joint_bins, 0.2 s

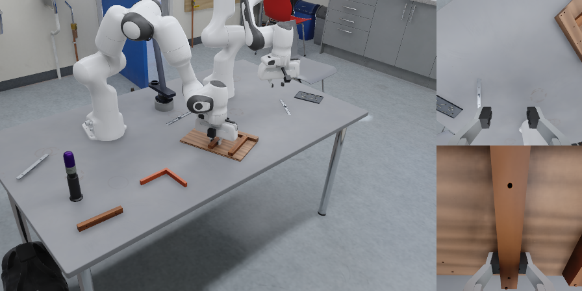R joints 17 31 19 132 -27 21 -52, 449 -36 26, 0 0 -100, 94 35 0, 22. L joints 24 -13 -21 152 -8 40 -15, 471 330 214, 1 0 -100, -42 -91 0, 46. Camera 1582 -1088 986, -61 58 -54, 67 74 4

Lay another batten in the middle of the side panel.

129 129 127 127 127 127 129 1 128 128 128 128 128 128 128 148
